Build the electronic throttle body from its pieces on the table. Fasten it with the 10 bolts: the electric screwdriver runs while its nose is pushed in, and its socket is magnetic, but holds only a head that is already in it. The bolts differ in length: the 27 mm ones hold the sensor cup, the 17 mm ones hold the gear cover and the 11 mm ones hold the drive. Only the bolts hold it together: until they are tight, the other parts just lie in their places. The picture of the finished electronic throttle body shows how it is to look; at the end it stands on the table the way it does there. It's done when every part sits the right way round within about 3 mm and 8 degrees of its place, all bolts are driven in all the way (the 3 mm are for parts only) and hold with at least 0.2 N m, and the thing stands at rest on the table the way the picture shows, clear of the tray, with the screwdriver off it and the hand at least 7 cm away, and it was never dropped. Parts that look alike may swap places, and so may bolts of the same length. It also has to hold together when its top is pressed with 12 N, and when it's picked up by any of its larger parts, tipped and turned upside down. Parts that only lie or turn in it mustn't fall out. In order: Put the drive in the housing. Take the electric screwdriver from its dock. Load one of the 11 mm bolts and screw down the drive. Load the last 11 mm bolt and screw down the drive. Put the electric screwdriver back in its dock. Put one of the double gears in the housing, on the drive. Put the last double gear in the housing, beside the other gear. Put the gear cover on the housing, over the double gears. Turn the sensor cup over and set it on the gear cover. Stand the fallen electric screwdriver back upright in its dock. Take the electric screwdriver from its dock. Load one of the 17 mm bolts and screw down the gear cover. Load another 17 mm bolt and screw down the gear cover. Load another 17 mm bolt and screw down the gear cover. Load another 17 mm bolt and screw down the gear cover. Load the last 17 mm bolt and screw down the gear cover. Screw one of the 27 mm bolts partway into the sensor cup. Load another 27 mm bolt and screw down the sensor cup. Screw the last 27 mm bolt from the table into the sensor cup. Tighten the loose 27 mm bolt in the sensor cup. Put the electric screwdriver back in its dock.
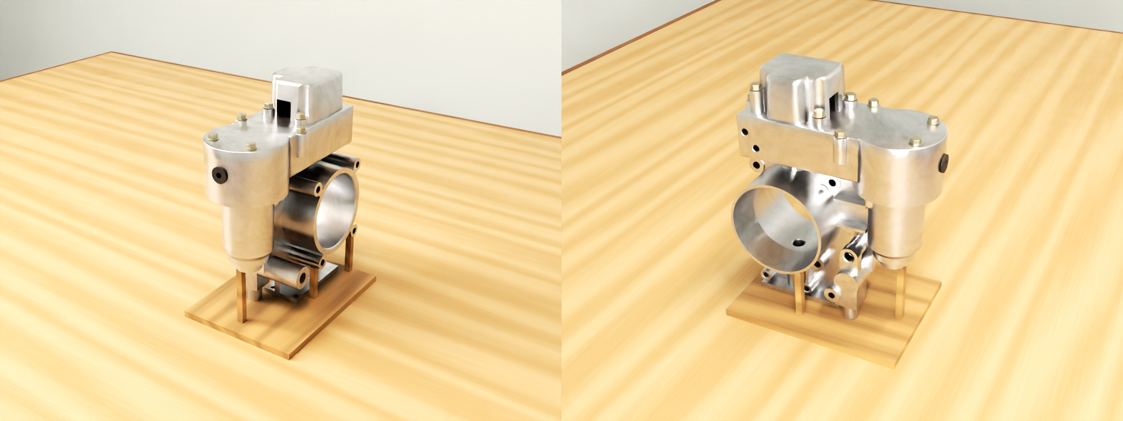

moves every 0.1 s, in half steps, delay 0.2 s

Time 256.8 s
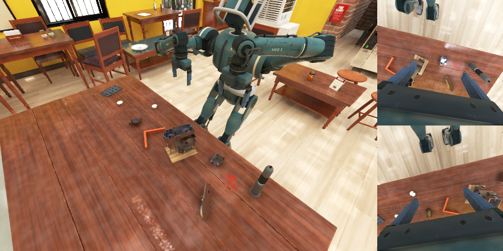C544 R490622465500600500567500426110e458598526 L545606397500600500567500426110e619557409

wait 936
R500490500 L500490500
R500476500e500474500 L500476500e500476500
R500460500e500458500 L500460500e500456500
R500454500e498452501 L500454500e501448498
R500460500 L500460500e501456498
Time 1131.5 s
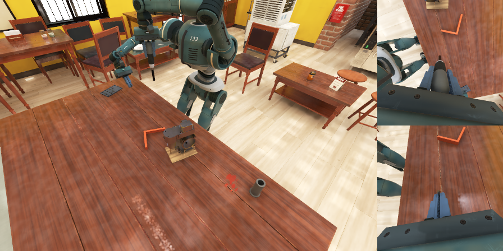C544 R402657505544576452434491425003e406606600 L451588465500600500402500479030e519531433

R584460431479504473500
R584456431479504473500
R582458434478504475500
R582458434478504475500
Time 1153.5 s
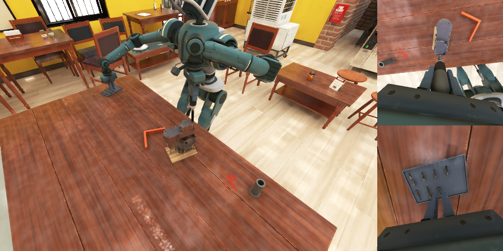C544 R349686541500600501553500585012e402608589 L504607402499600499462501593030e576576406

hold
hold
hold
hold
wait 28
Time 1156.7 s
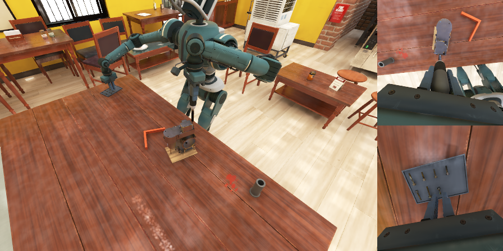C544 R349686541500600501553500585012e402608589 L504607402499600499462501593030e576576406

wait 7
R500502500
R500504500
R501508502
R501510502
R501510502498500501500
R500510500
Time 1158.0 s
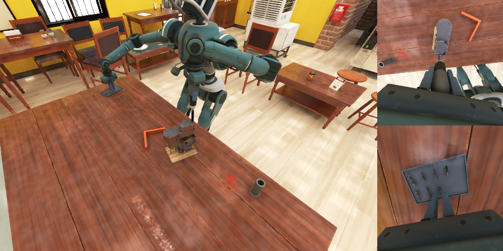C544 R349687541500600501553500585012e402609589 L504607402499600499462501593030e576576406

R500510500
R500512500
R500512500
R500510500
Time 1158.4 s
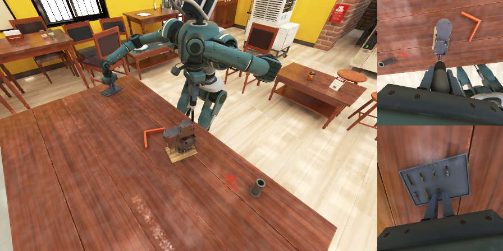C544 R349689541499600500553500585012e402609589 L505607402499600499462501593030e576576406

R500510500
R500510500
R500500500
hold
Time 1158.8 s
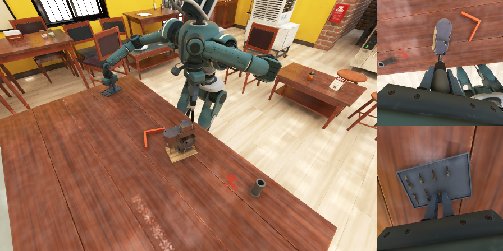C544 R349691541499600500553500585012e402610588 L505607402499600499462501593030e576576406

hold
hold
hold
hold
hold
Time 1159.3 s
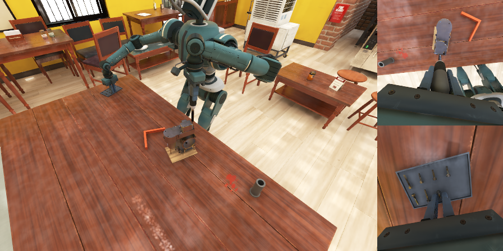C544 R349691541499600500553500585012e402610588 L505607402499600499462501593030e576576406

hold
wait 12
R500500500500500500488
hold
hold
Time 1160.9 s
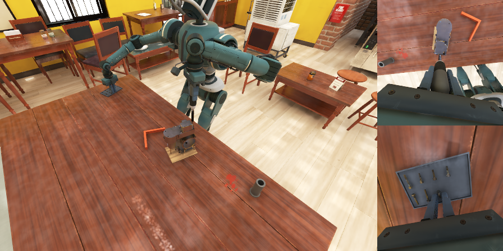C544 R349691541499600500553500585012e402610588 L504607402499600499462501593030e576576406

hold
hold
hold
hold
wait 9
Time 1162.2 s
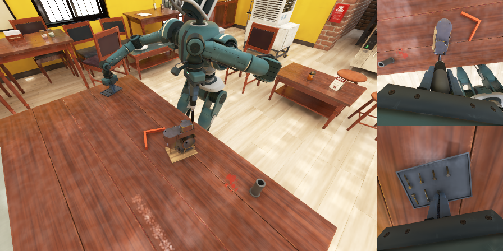C544 R349691541499600500553500585003e402610588 L504607402499600499462501593030e576576406

hold
hold
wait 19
L501502502
L501508502
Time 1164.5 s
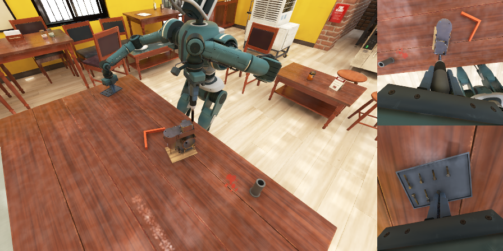C544 R349691541499600500553500585003e402610588 L504607402499600499462501593030e576576406

L502510501
L502510499
L500506500
L500504500
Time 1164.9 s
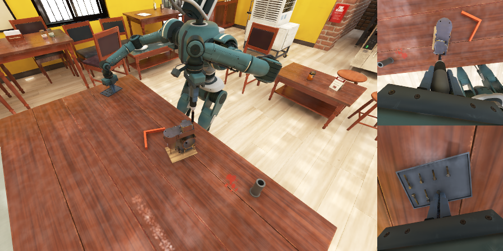C544 R349691541499600500553500585003e402610588 L505609402499600499462501593030e577577406

hold
L501500502
hold
hold
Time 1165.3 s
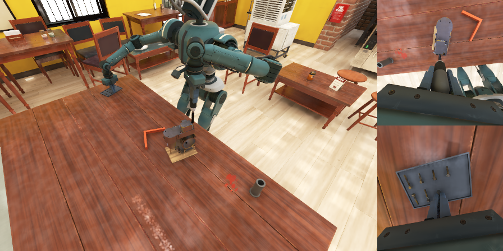C544 R349691541499600500553500585003e402610588 L505610402499600499462501593030e577577406

L500498500
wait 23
L500500500
L500502500
L500502500
hold
hold
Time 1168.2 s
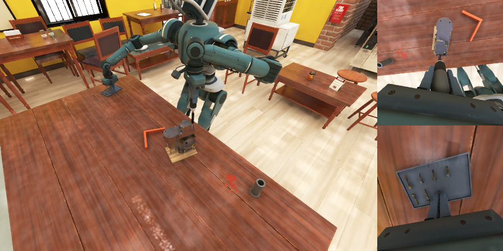C544 R349691541499600500553500585003e402610588 L505610402499600499462501593030e577577406

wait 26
L501502502
L501508502
L500512500
L500512500
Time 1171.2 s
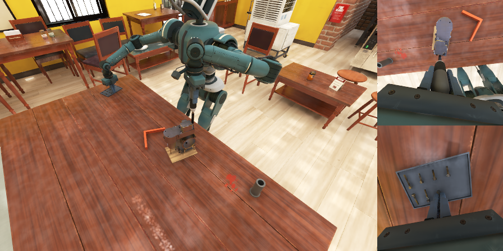C544 R349691541499600500553500585003e402610588 L505611402499600499462501593030e577577406

L500512500
L502512499
L502510499
hold
